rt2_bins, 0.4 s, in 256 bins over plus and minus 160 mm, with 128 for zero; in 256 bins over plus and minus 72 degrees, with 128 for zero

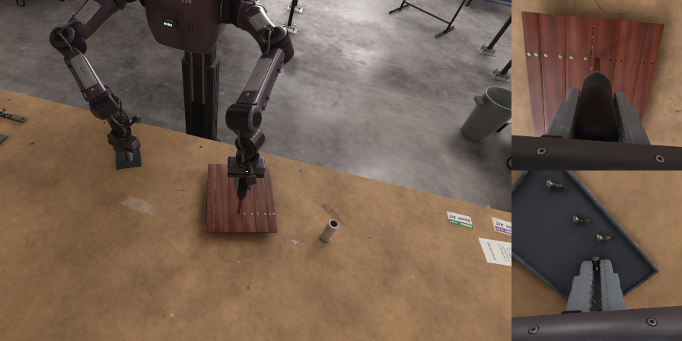R 474 -114 15, 0 0 -100, 15 99 0, 7. L 617 383 209, 0 0 -100, 27 -96 0, 33. Base. Camera 1228 452 1038, -64 -4 -77, -21 97 12

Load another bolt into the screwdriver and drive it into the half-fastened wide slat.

0 128 128 128 128 128 128 255 128 128 123 128 128 128 254 128 128 128
